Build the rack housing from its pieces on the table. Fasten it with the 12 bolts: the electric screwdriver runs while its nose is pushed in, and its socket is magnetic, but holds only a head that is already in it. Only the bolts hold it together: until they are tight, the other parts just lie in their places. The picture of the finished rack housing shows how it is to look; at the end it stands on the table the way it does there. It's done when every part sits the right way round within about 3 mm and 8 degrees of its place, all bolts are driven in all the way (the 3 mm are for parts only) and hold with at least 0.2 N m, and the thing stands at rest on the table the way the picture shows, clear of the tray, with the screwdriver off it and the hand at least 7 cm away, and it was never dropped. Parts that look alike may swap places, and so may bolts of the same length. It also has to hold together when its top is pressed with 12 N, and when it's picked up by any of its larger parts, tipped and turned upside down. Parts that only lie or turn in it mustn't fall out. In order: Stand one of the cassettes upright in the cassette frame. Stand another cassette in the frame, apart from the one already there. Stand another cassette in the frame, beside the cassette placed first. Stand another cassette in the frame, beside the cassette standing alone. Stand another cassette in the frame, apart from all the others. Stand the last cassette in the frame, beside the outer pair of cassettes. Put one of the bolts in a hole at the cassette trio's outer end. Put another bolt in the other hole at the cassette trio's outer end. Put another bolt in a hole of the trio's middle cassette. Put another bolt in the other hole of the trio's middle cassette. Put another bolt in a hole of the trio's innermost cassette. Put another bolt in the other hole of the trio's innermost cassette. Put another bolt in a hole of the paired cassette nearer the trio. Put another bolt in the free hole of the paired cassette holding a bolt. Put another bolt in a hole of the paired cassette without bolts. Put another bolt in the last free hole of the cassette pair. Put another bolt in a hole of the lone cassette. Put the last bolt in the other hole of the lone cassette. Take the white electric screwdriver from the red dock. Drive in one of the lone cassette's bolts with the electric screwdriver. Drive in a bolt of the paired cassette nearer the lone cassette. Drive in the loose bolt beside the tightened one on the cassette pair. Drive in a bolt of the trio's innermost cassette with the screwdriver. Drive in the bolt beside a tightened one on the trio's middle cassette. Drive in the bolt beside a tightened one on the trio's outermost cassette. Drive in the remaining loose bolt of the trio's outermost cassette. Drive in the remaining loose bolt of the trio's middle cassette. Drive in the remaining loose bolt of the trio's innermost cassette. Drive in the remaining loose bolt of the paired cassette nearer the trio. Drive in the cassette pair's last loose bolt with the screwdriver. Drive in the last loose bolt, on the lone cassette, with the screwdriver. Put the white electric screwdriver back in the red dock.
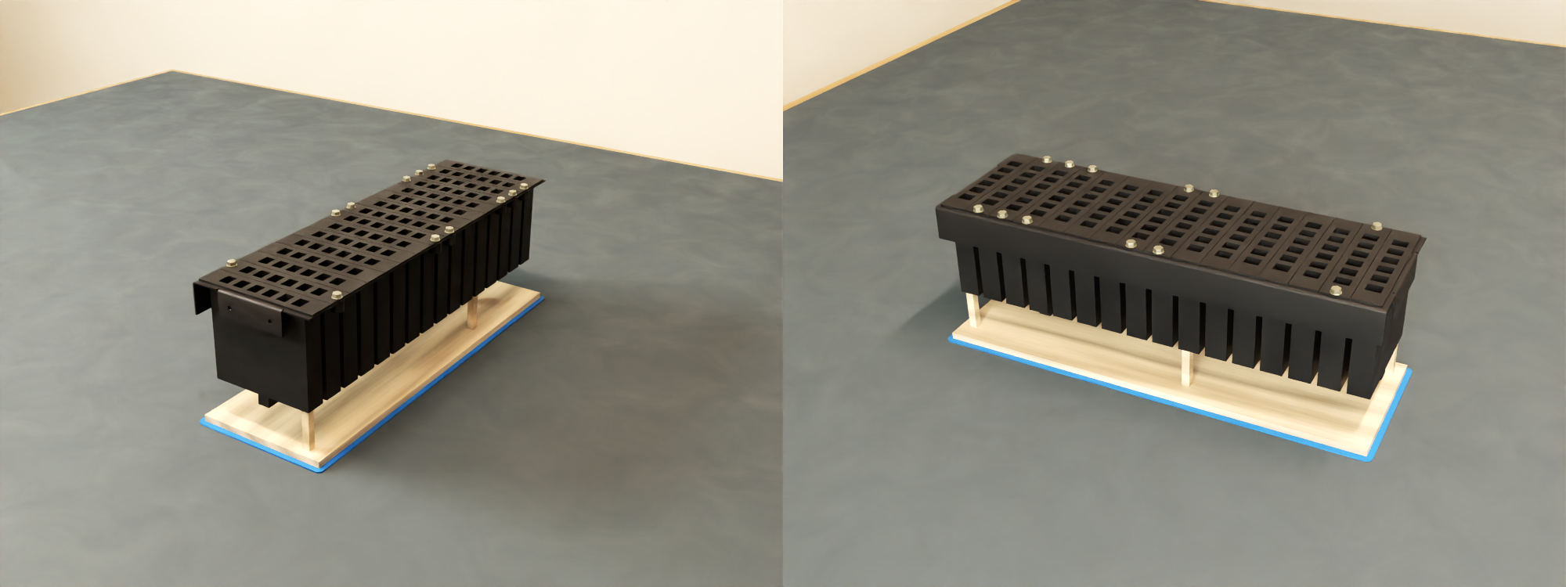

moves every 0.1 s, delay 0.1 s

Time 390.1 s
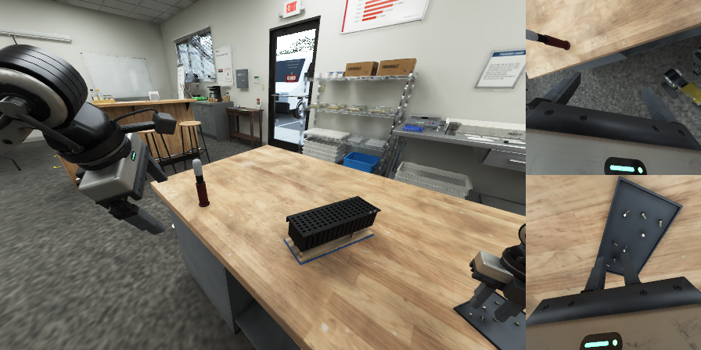C527 R628614305497600498574501433027e626541236 L451550321510591540530536412108e383532281

R500504500
R500505500500499500489
R500506500500498500500
R500506500
